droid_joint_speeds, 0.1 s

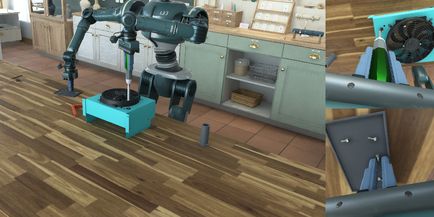R joints 55 83 -104 91 -97 42 82, 295 -511 22, 0 0 -100, -94 -35 0, 10. L joints 93 34 -83 88 -88 99 34, 507 158 346, -1 0 -100, -35 -94 0, 27. Torso joints 477. Base. Camera 1639 1157 770, -75 -53 -38, -59 80 5

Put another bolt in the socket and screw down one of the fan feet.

[-0.03, -0.03, -0.01, -0.05, 0.02, -0.04, -0.02, 0.91, 0.00, -0.01, 0.00, -0.01, 0.00, 0.00, 0.00, 1.00, 0.000, 0.000, 0.000, 0.00]
